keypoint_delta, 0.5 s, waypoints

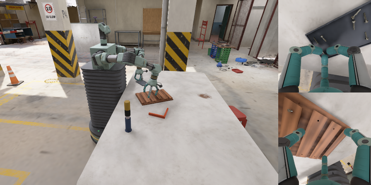R 96 632 1172, -21 98 -6, -93 -22 -30, 110, tips 0 -63 147, 54 31 147, -54 31 147. L 0 685 1609, 0 100 0, 62 0 -78, 12, tips 0 14 133, 12 -7 133, -12 -7 133. Base. Camera 702, 0 47 88, 100 0 0

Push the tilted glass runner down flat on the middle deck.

R490472549503502501495499498t500500500i500500500m500500500 L500500500497500504503500497t500500500i500500499m500500500 B500500500
